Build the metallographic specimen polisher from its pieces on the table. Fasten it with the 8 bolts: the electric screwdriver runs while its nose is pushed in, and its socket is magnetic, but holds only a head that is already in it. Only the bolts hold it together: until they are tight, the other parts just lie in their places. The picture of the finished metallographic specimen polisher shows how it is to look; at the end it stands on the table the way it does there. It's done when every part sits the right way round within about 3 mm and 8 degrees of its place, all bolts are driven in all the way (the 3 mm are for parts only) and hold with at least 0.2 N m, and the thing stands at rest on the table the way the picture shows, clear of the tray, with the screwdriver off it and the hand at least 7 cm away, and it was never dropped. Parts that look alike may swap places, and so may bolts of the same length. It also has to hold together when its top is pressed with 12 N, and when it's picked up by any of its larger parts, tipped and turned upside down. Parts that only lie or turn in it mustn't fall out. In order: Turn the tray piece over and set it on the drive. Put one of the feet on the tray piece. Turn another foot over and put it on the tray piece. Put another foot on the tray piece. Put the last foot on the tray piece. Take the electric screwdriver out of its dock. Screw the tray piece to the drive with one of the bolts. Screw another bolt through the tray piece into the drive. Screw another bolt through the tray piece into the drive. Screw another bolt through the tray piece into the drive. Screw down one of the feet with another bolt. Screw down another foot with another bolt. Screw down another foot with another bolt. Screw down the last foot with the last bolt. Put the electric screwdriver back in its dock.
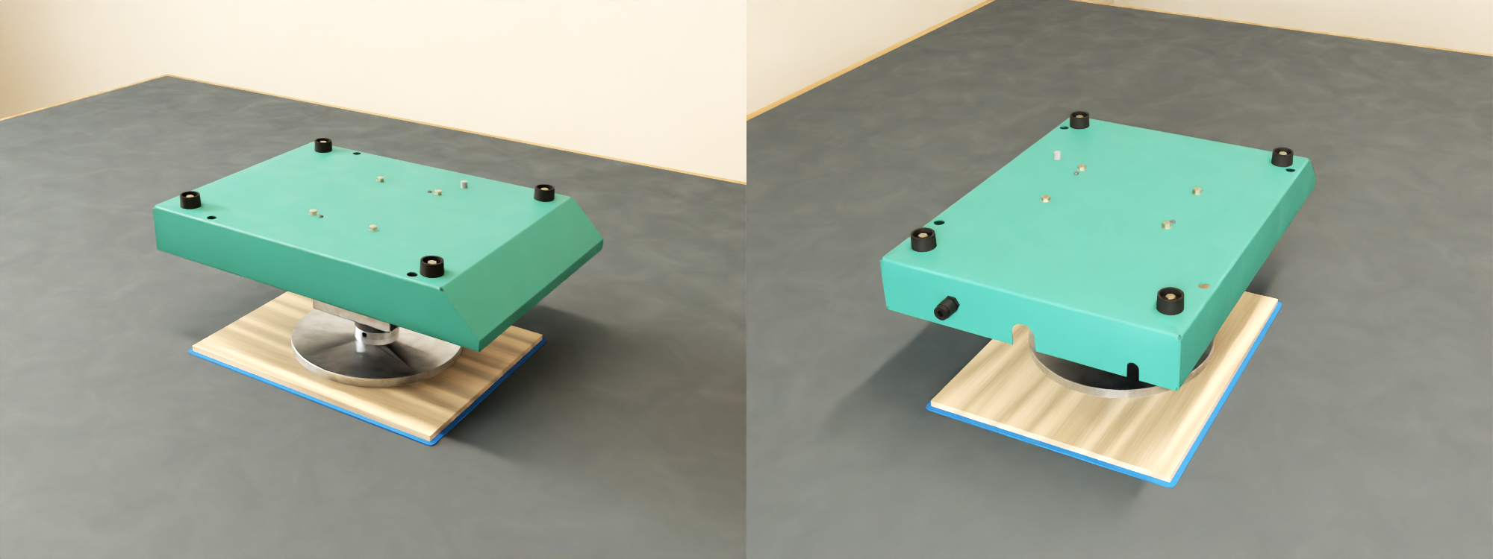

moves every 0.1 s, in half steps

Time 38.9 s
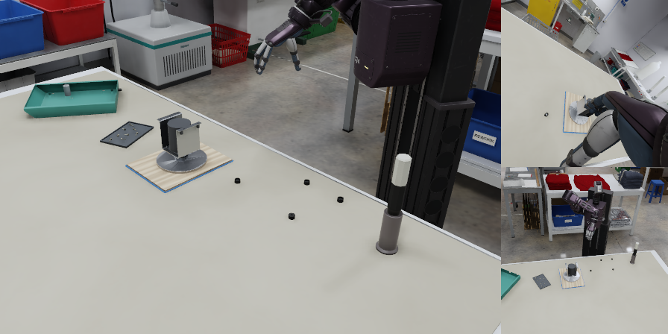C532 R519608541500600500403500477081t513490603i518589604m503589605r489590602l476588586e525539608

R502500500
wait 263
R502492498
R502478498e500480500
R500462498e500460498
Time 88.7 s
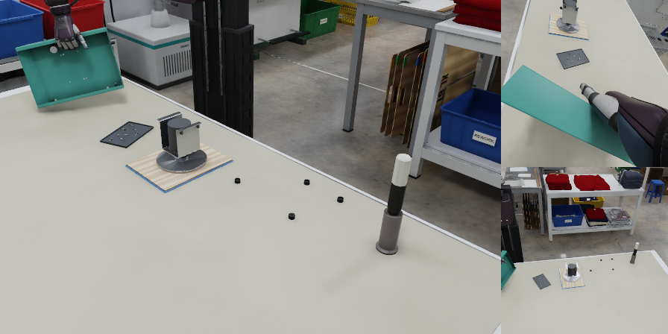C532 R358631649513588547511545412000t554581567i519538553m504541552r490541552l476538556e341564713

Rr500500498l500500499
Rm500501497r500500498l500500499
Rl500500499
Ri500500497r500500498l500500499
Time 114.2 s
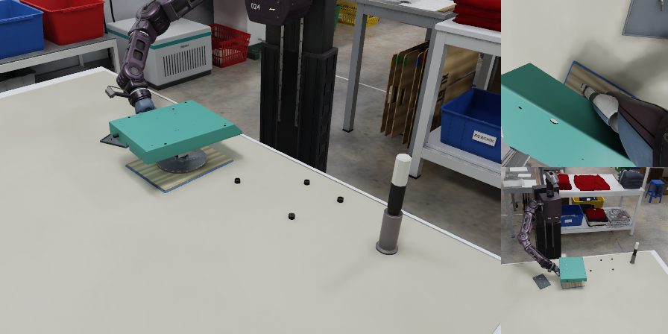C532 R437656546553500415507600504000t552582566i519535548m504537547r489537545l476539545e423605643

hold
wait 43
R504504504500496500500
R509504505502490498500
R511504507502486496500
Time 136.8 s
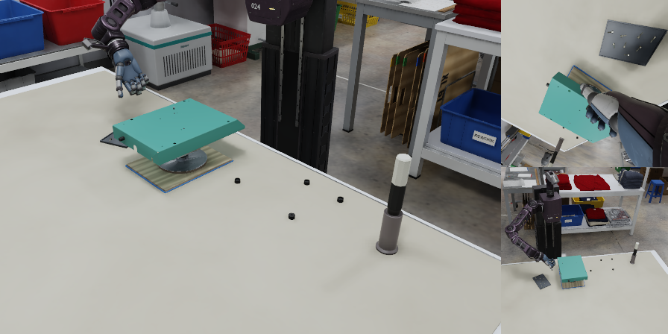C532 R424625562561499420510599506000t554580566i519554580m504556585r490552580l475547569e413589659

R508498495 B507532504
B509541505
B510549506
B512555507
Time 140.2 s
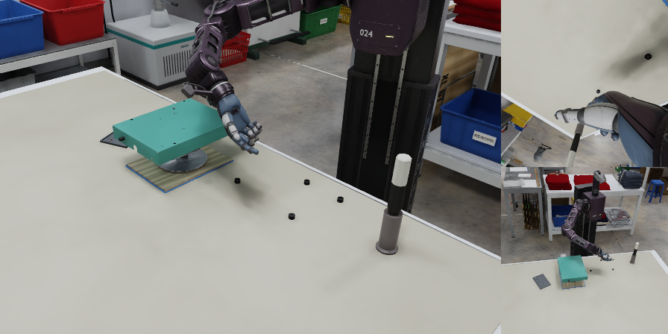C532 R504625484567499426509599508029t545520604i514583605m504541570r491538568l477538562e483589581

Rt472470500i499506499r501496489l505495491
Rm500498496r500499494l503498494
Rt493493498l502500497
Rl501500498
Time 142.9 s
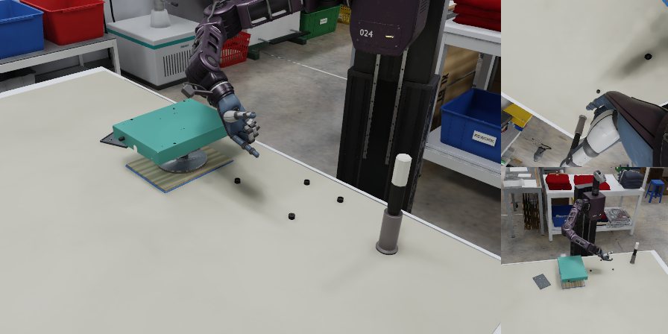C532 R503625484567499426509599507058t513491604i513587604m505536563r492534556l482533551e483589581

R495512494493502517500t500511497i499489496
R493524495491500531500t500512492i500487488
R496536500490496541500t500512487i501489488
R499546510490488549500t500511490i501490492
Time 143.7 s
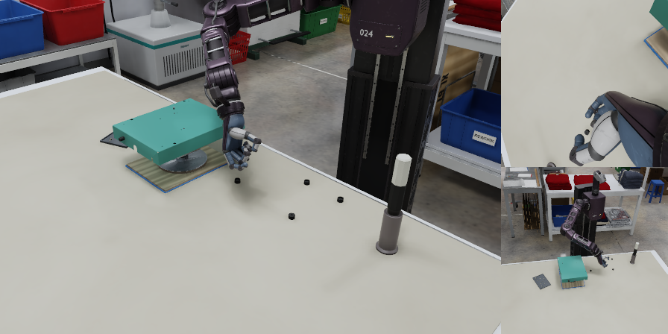C532 R503643488571532438452587490019t514518591i514561592m505536563r492534556l482533551e482589583

R511550537499466550500
R510546541500462548500t500501500
R510544545502460548500t499499500i500499500e497494508
R508544547504460548500t500502499i501495498m500500498r500500499l500500499
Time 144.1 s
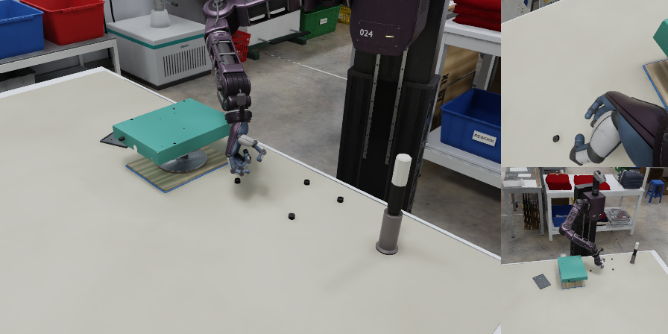C532 R505654497569558457429565473017t514518591i514559592m505536563r492534556l482533551e482588585

R506542548504460546500t500506498i501492497m500500497r500500497l500500498
R503540550504460546500t500501500i500501500m500501500r501500500l500499500
R499536550506462548500m500500501r500500501
R495530551506462548500t500498501i499505502m500500502l500500501
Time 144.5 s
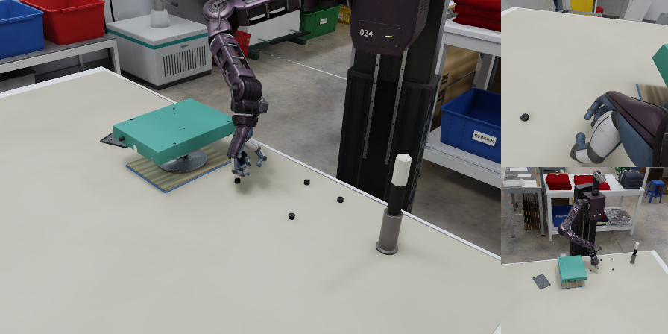C532 R504664510551584480421537450015t514520590i514558591m505537562r492534555l482532550e481589587

R493526551506462548500
R484522550507464550500e497498516
R478516546507468552500
R471512539504476548500
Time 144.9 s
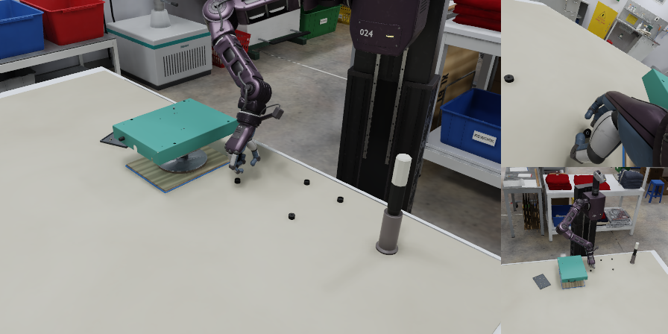C532 R499669521520598494428511432016t514520590i514559592m505536563r492534556l482533550e481589591

R467514533506486544500
R474520520505494530500
R491528509501498512500
R498522500
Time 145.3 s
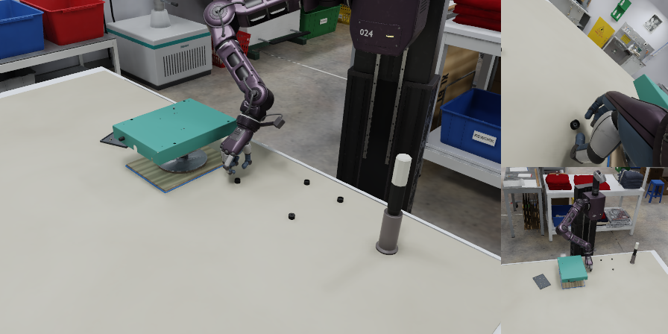C532 R494673524503600497430500429016t514520590i514559592m505536563r492534556l482533550e482592592

R502510500
hold
hold
hold
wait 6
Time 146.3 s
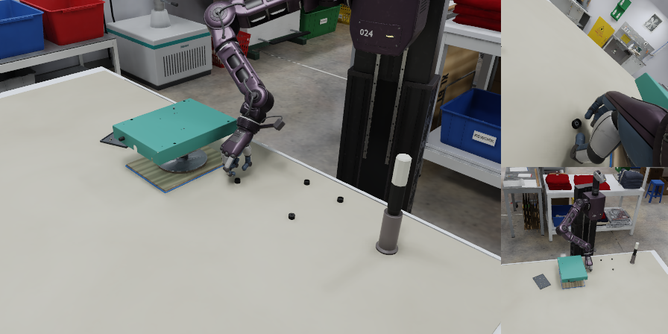C532 R494675524504600496430500429016t514520590i514559592m505536563r492534556l482533550e482593592

R499506494502500504500
R497514484507500505500
R496522482507500505500
R499524490e506510477
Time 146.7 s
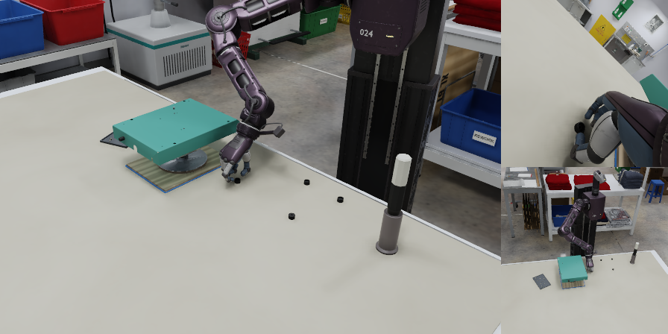C532 R493678522500600500430500429016t514520590i514559592m505536563r492534556l482533550e483595588

R502518498
hold
R502500500500500502500
R502498500
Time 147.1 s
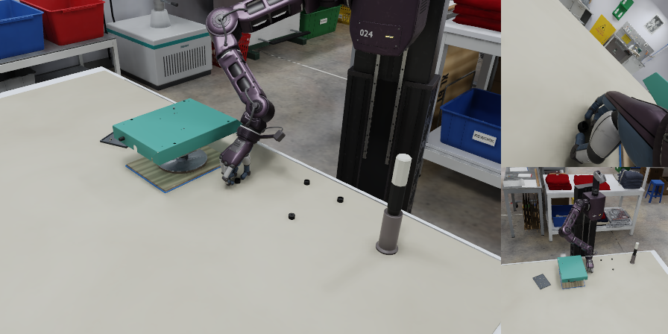C532 R493680522500600500430500429016t514520590i514559592m505536563r492534556l482533550e483595586

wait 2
R500500500
hold
R502502500
R502502500
R502502500
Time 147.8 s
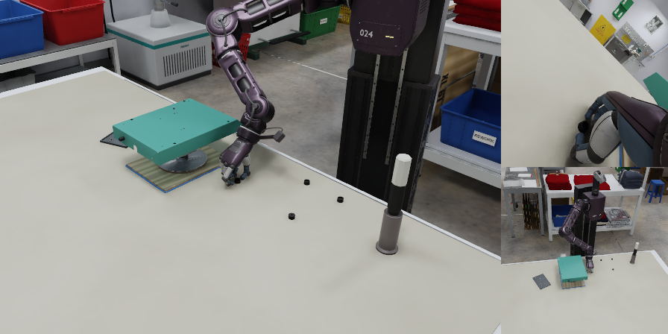C532 R493680522500600500430500429016t514520590i514559592m505536563r492534556l482533550e484596586

R502504500
hold
Rt500503500i500498500
Rm500500499r500500499l500500499
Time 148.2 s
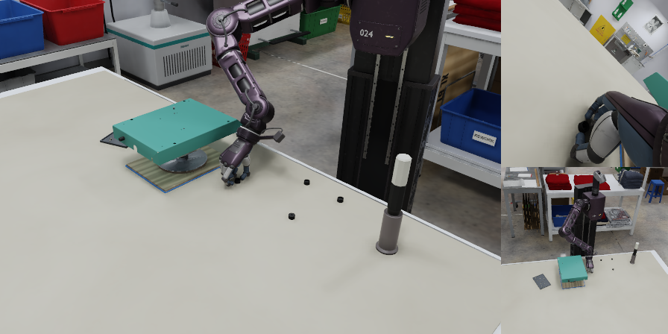C532 R493681522500600500430499429014t514521590i514558591m505536563r492534556l482533550e484596586

Rt500504499i500496499m500500497r500500497l501500498
hold
Rm500500497l501500498
Rt500502500i500498500m500500497r500500498l500500498
Rr500500498l500500498
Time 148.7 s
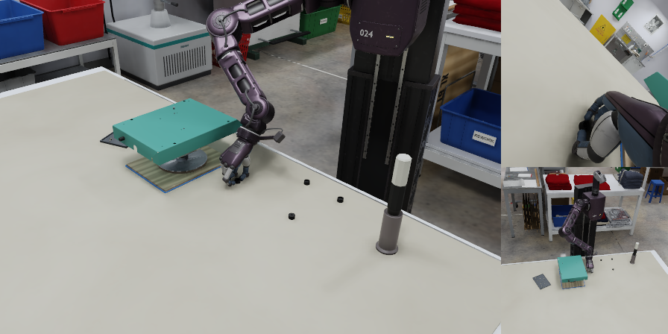C532 R493681522500600500430500429008t514525589i515554590m505536558r492534552l482533547e484596586

Rt501502500i500498500m500500497r500500498l500500498
R502502500t501502500i500498500r500501498
Rt501502500m500501498l500501499
Ri500498500l500501499
Rt500502500r500501499
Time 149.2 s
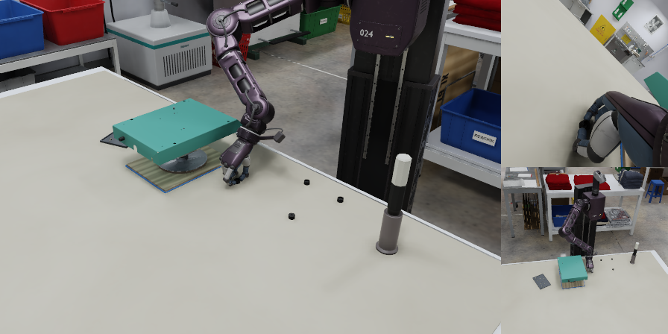C532 R493681522500600500430500429006t514526589i515553590m505537555r492535550l482534545e484596586

Rl500501499
Rt500502500i500498500
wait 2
Ri500498500
Rt500503500e540600587
hold
Ri500498500
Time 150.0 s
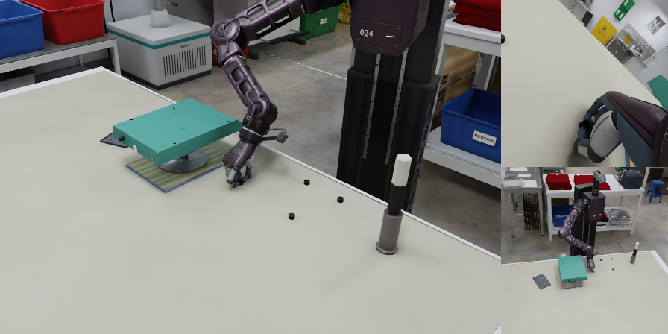C532 R495681520501600499430500428005t514527590i515552590m505537555r492535549l482535544e488606594

Rt501503499
Ri501497499
hold
hold
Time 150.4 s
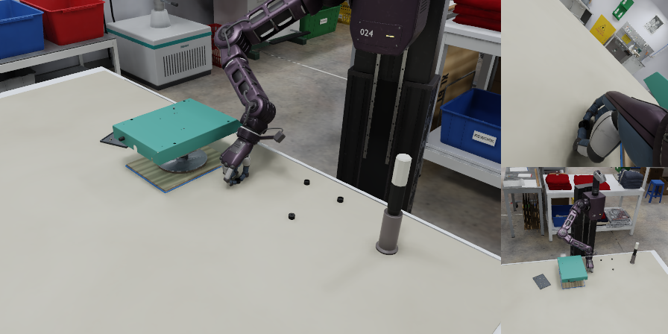C532 R493681522500600500430500429005t515527590i515552590m505537555r492535549l482535544e489608597

Ri500497500
hold
hold
hold
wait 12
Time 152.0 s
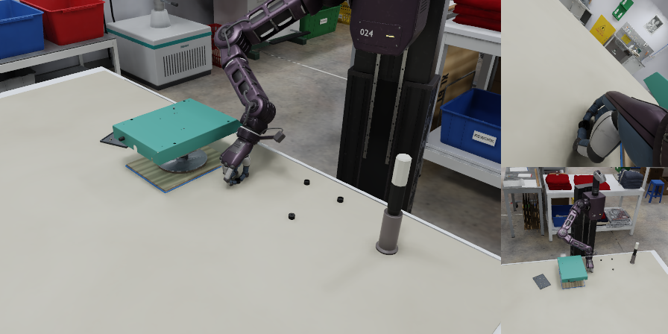C532 R493681522500600500430500429005t515527590i515551591m505537555r492535549l482535544e489608597

R500498500t500503499i500498499
R500484500
R497466494t500502499m500500501
R486454477496500504500r500500501l501499501
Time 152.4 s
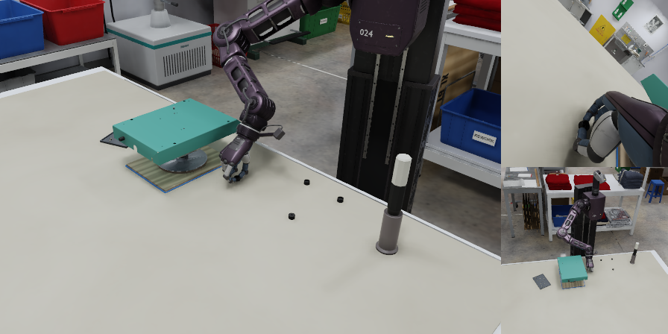C532 R493677521500600500429500429005t514527590i515551591m505537555r492535549l482535544e488607597

R474450460495500509500i500498500
R461448447495500511500m500500501
R451444444493500513500
R443442447493502515500e491476471
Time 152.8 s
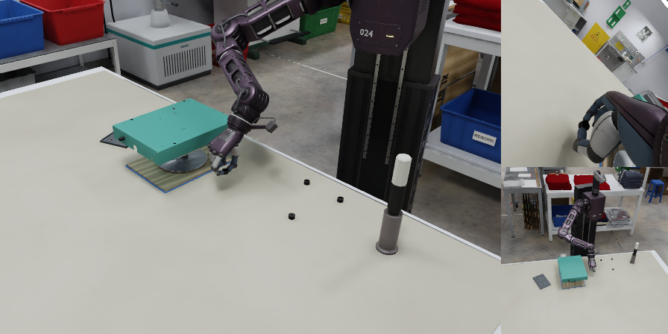C532 R484666511492600496430492429005t514527590i515552592m505537556r492535550l482534545e486604593

R442440453495504512500
R436438460495504512500
R431440468497506510500
R426440481497508508500t500502500l500500501
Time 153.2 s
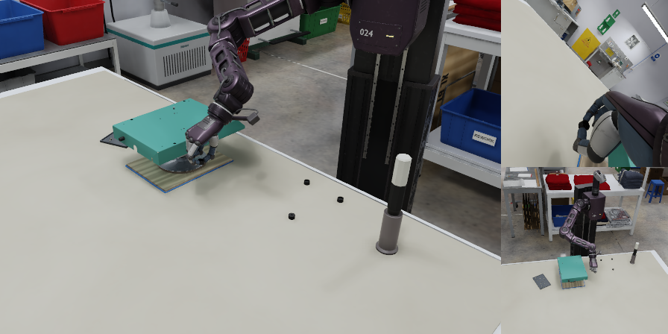C532 R472655503485599493429484431005t514527590i515552592m505537556r492535550l482534545e485598588

R423440491499510508500
R420444505501510506500m500500501r500499501
R421448515500510504500i501497498
R420454527502510502500
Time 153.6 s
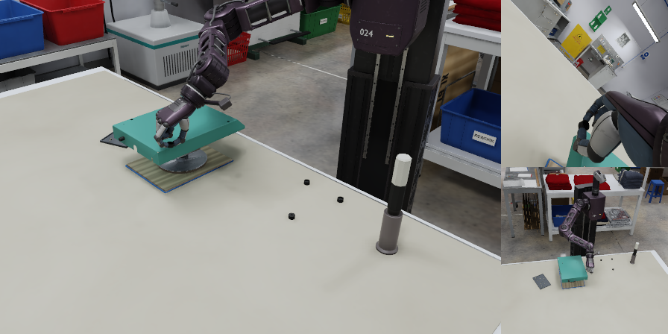C532 R454643502480598494425481436005t514527590i515552592m505537557r492535551l482534546e482592588

R421460539504512498500e488468519
R424468551504512496500t501503499i500498499
R427474559502510496500
R432484566501510492500
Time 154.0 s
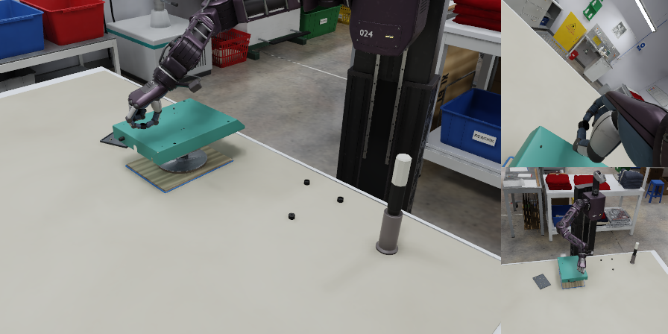C532 R435635513482598498419484443005t515527590i515551591m505537557r492534551l482534546e480587593

R434490574503510490500
R441498580503508490500
R449504581501506488500
R455512584501506486500
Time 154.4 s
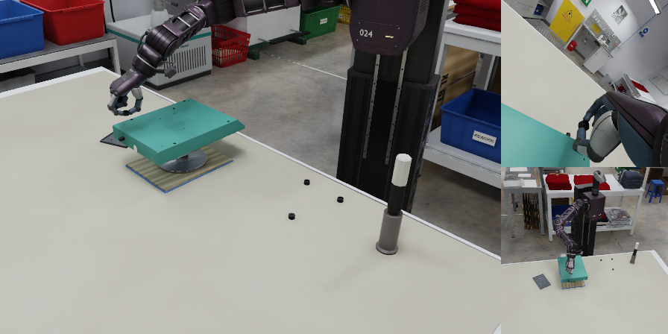C532 R422635530491600500415492448005t515527590i515551591m505537557r492534551l482534546e479584601

R463518584499504486500
R472526573499502488500
R483530556499502492500
R495532529500502496500t500503499
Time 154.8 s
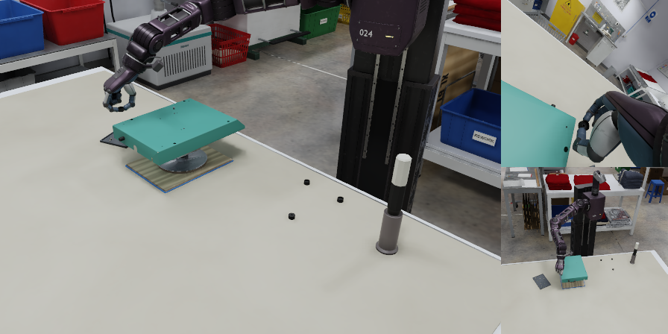C532 R416641545500600500414500450005t515527590i515551591m505537557r492534551l482534546e480584607

R501526508
R504516498
hold
hold
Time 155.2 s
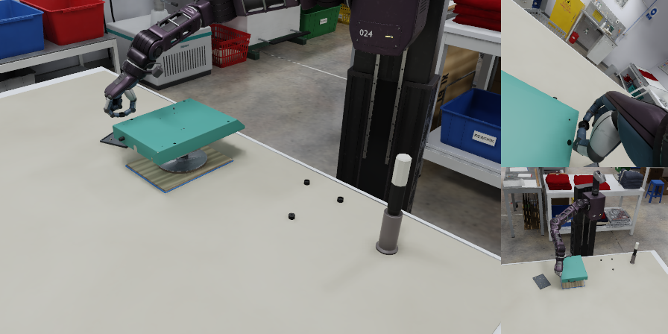C532 R416645546500600500413500450005t515527590i515551591m505537557r492534551l482534546e480585607

hold
R502498500
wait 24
R504500496e497494494
R507502485
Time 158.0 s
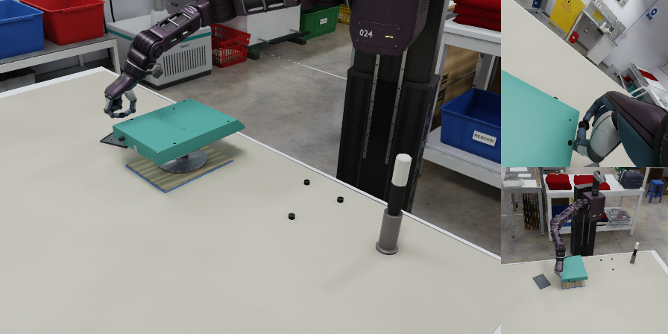C532 R416645546500600500413500450005t515527590i515551591m505537557r492534551l482534546e480585607

R508504477
R508510477
R507512483500498500500
R505512491t499503499
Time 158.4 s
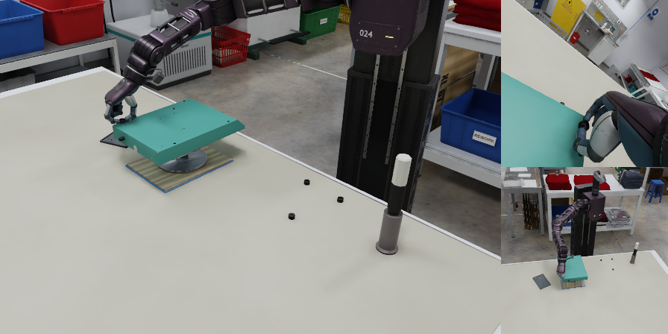C532 R417647541501600500414500449005t515527590i515551591m505537557r492534551l482534546e480586603

R504508498
hold
R502500502
Rt501503499
hold
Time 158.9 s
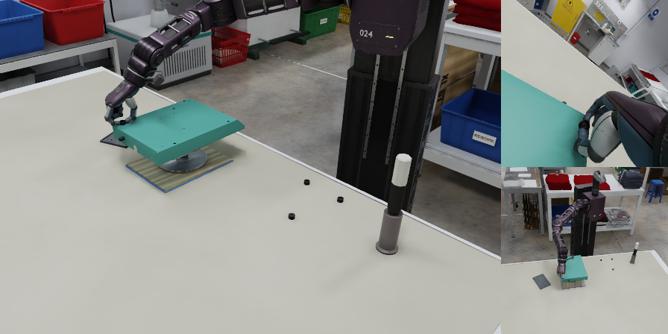C532 R417648541500600500414500449005t514527590i515552591m505537557r492534551l482534546e480586603

hold
hold
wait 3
R504498500
R506498499
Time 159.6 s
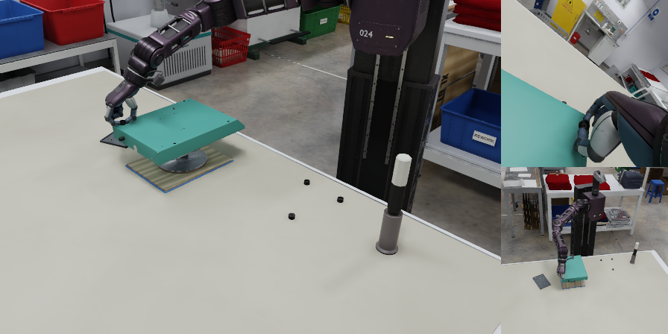C532 R417648541500600500414500449005t514527590i515552591m505537557r492534551l482534546e480586603

R506498499
Ri500498500
Rt500501500i500499500
Rt500499500i500500499
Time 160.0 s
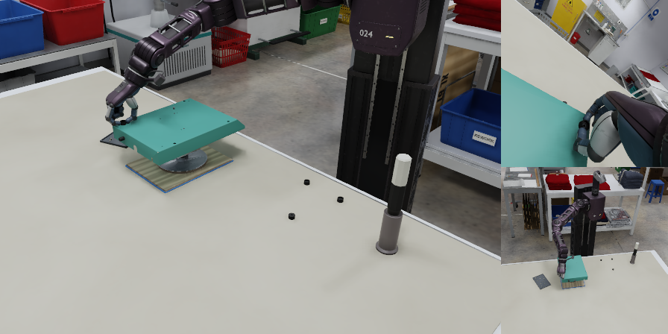C532 R417648541500600500414500449005t514527591i515552591m505537557r492534551l482534546e480586603

Rt500497500i500502500
Rt500495500i500504500
Rt499493501i499507500m500500502r500500501l500500501
Rt500495500m500499503r500500502l500499502
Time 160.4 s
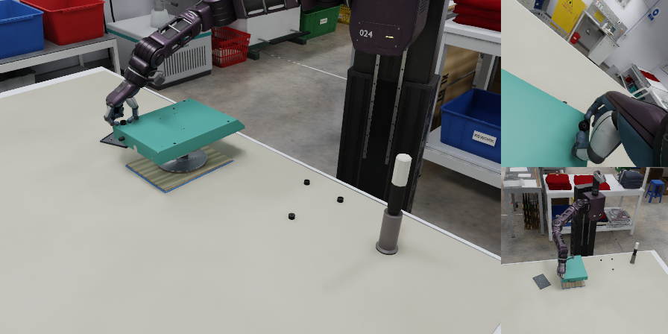C532 R417648541500600500414500449013t514521591i514558591m505537558r492534552l482534547e480586603

Rm500499504r500500503l500499502
Rr500500502l500499502
Ri500500501m500500502r500500502
Rl500500501
hold
R504500500r500500501l500500501
hold
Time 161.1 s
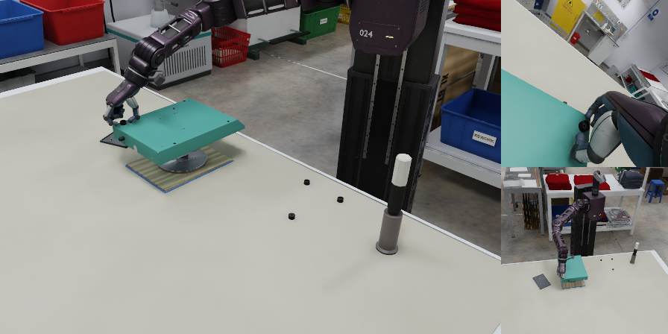C532 R418648541500600500414500449016t514520590i514559592m505536562r492534555l482533550e480586603

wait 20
Ri500499500
hold
hold
hold
hold
hold
hold
Ri500500501
hold
hold
hold
R502500500i500501500
hold
hold
hold
Ri499501501
hold
hold
hold
hold
hold
hold
hold
hold
hold
hold
hold
Ri499502501
hold
hold
hold
hold
R502498500
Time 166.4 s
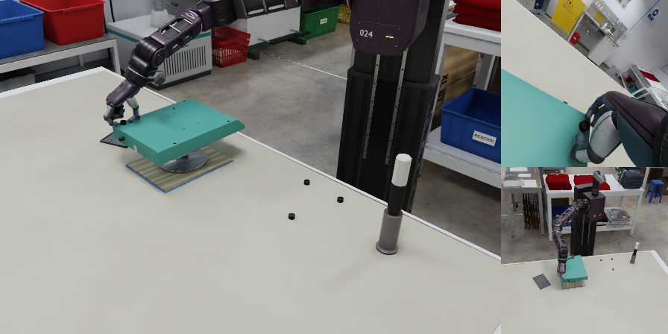C532 R418648541500600500414500449015t514520590i514559592m505536562r492534555l482532550e480586603

R502482500
R506466495
R518452478502492498500i500499499
R535448461504484498500
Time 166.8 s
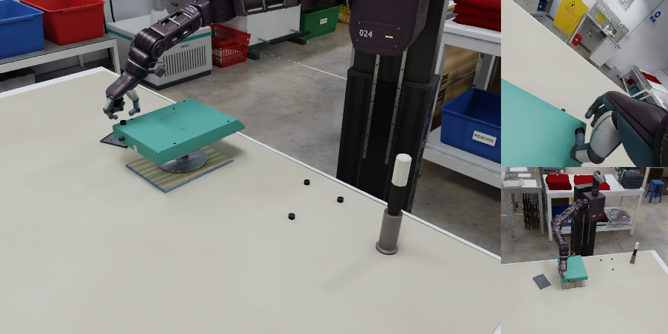C532 R420641538501600501416501446016t514520590i514560592m505536562r492534555l482532550e479584604

R551460445506478495500
R562476434505472493500
R570492429505468493500
R576502429505468493500
